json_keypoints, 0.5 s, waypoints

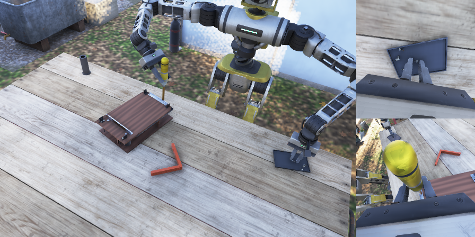R 414 -265 224, 20 74 -65, 97 -26 0, 33. L 402 376 28, 0 0 -100, -13 -99 0, 17. Base. Camera 1273 182 921, -66 -28 -70, -44 90 6
{"right": {"points": [390.5, -353.8, 301.9, 388.6, -258.4, 224.5, 440.0, -272.3, 224.3]}, "left": {"points": [402.2, 376.1, 148.0, 399.6, 358.0, 28.0, 404.2, 394.2, 28.0]}, "base": [0.0, 0.0, 0.000]}

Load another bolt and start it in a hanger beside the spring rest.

{"right": {"points": [390.2, -354.1, 302.6, 393.0, -259.7, 225.4, 435.2, -271.1, 225.3]}, "left": {"points": [402.6, 379.7, 152.6, 390.1, 368.6, 32.6, 414.5, 391.6, 32.6]}}
